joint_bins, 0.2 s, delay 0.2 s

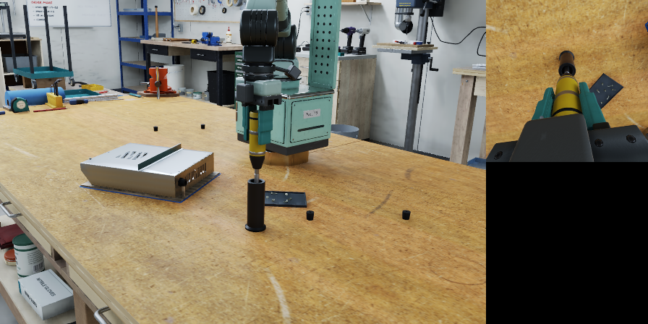R joints -41 51 4 72 -4 57 45, 438 379 973, 0 0 -100, 0 -100 0, 36. Camera 1094 1133 1217, -61 -74 -29, -78 63 1

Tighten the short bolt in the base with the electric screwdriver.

129 119 128 125 129 140 127 71
